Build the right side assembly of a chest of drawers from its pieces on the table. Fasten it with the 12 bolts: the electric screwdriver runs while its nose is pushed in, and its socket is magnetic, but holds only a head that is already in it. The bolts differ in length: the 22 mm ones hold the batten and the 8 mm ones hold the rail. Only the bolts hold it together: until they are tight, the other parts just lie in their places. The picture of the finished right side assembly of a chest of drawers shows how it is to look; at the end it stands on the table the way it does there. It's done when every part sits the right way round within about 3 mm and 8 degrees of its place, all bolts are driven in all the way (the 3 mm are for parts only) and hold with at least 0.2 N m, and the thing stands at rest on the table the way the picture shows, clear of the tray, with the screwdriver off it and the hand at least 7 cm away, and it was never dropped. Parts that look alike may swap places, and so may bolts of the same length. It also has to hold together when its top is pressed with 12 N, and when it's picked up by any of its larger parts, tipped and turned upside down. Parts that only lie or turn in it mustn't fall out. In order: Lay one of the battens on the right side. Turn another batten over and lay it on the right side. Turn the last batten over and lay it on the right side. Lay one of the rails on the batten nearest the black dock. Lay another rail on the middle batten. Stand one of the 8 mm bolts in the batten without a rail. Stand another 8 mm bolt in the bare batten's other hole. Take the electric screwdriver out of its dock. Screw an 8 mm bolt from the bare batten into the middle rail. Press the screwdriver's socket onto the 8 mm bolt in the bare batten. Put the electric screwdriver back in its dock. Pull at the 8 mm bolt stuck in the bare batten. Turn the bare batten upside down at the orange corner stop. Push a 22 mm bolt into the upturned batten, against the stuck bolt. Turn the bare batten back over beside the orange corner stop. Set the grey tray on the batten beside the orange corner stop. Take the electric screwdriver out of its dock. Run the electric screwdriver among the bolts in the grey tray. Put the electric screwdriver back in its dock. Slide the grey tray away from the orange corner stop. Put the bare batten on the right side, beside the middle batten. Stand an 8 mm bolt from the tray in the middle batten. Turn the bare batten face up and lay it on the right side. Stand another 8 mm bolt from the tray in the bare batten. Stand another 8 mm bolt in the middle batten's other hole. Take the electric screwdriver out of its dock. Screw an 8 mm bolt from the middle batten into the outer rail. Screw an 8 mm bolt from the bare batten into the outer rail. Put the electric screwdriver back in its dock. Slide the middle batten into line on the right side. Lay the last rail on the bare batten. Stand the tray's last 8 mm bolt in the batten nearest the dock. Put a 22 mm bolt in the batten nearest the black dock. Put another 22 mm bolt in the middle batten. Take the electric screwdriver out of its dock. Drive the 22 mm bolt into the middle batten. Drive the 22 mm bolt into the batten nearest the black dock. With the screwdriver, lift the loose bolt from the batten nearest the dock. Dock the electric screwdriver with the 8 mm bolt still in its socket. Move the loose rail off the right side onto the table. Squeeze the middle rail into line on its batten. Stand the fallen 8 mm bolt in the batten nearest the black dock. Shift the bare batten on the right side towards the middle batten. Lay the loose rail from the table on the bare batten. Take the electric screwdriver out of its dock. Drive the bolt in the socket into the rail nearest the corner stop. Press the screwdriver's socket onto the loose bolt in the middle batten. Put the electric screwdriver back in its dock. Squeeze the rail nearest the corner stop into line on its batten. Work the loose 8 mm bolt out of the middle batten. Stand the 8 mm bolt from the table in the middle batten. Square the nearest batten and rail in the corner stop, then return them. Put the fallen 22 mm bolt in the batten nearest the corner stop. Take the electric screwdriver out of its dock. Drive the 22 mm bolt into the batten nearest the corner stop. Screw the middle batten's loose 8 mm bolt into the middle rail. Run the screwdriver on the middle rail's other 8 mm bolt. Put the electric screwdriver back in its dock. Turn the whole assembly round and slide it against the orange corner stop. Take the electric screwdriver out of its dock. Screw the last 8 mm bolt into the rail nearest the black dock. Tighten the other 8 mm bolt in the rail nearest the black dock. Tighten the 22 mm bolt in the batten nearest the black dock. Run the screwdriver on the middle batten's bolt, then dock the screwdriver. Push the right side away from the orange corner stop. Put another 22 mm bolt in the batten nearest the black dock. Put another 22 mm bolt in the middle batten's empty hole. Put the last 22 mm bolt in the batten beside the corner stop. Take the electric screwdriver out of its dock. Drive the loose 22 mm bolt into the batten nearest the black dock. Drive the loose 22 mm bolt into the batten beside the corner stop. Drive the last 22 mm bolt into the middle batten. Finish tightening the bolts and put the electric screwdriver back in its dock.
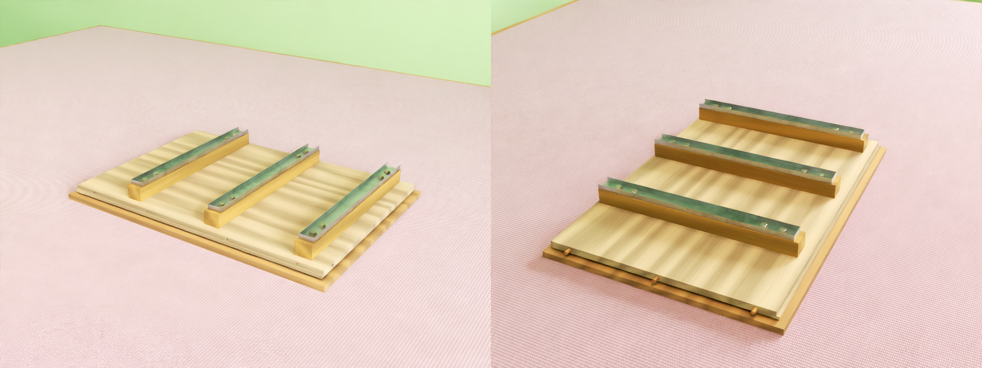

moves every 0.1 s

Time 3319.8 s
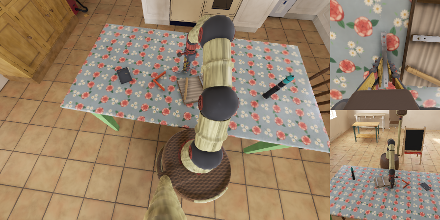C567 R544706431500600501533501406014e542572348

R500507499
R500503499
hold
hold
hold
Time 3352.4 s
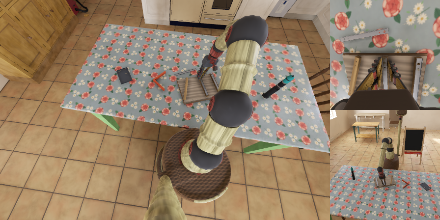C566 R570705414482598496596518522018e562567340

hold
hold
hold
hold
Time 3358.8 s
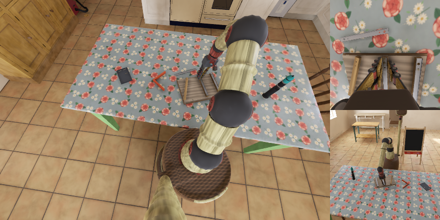C566 R570705414482598496596518522018e562567340

hold
hold
hold
hold
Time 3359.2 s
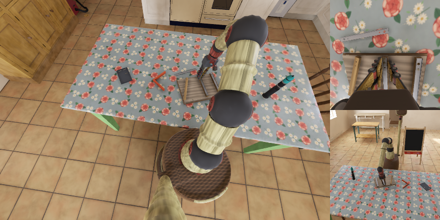C566 R570705414482598496596518522018e562567340

hold
hold
hold
hold
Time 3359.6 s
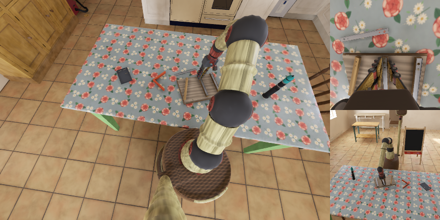C566 R570705414482598496596518522018e562567340

hold
hold
hold
hold
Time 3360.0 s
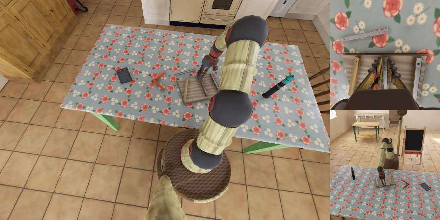C566 R570705414482598496596518522018e562567340

hold
hold
hold
hold
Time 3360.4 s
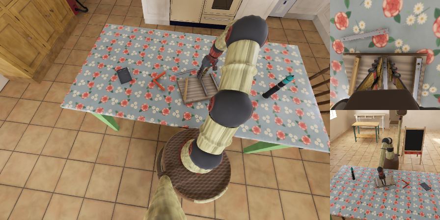C566 R570705414482598496596518522018e562567340

hold
hold
hold
hold
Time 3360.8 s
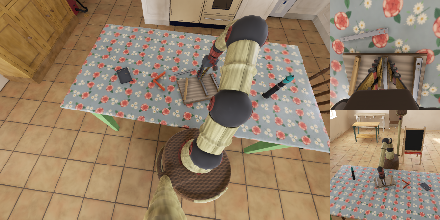C566 R570705414482598496596518522018e562567340

hold
hold
hold
hold
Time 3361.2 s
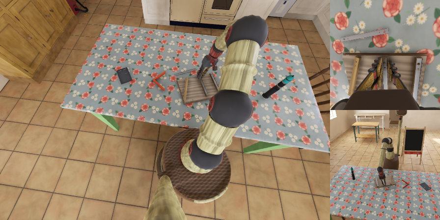C566 R570705414482598496596518522018e562567340

hold
hold
hold
hold
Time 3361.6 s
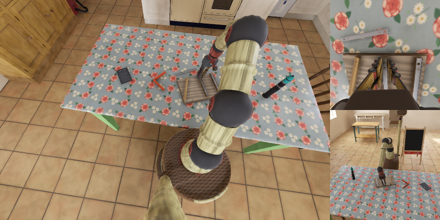C566 R570705414482598496596518522018e562567340

hold
hold
hold
hold
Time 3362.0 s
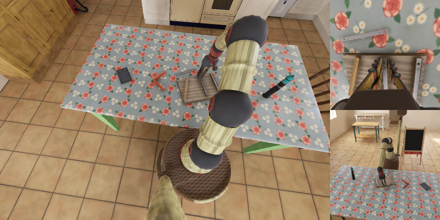C566 R570705414482598496596518522018e562567340

hold
hold
hold
hold
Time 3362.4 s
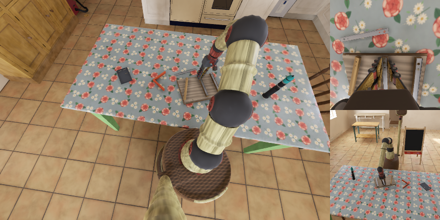C566 R570705414482598496596518522018e562567340

hold
hold
hold
hold
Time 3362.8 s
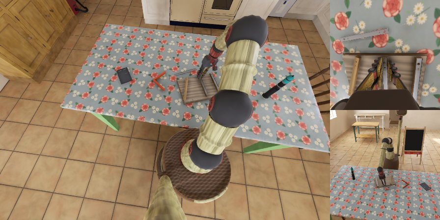C566 R570705414482598496596518522018e562567340

hold
hold
hold
hold
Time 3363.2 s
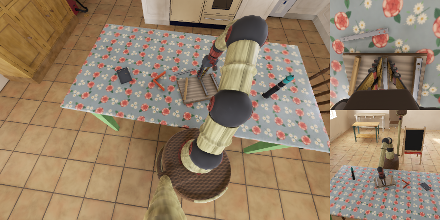C566 R570705414482598496596518522018e562567340

hold
hold
hold
hold
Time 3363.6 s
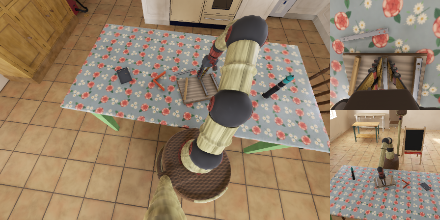C566 R570705414482598496596518522018e562567340

hold
hold
hold
hold
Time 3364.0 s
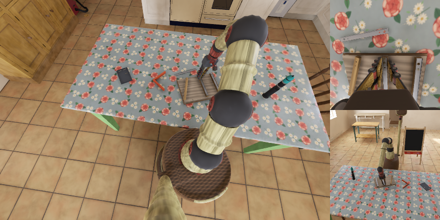C566 R570705414482598496596518522018e562567340

hold
hold
hold
hold
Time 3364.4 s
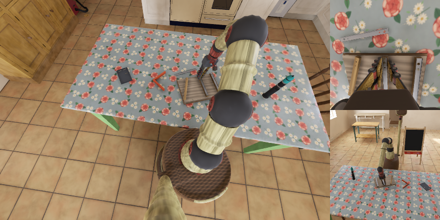C566 R570705414482598496596518522018e562567340

hold
hold
hold
hold
